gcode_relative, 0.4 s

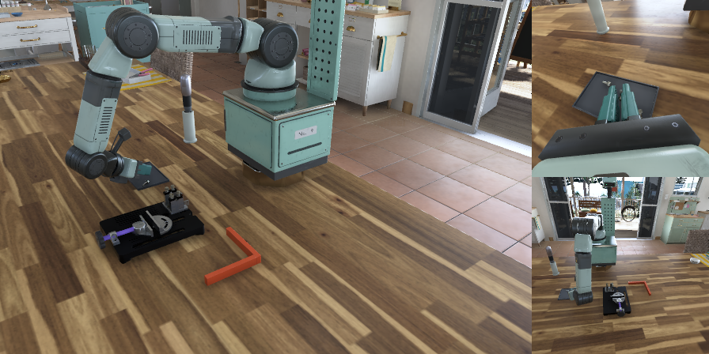R 340 -181 33, -76 -42 -50, -48 87 0, 11. Camera 706 935 613, -51 -71 -47, -81 58 1

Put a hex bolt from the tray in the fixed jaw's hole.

G91 G1 X18.6 Y5.0 Z46.6 A-9.3 B-10.3 C2.3 S0.0
